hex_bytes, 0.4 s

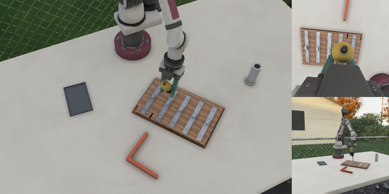R 82 946 664, -8 99 -14, -87 0 49, 32. Camera 1071, 0 83 56, 100 0 0

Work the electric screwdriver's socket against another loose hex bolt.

7FA7F6802800800800FFF
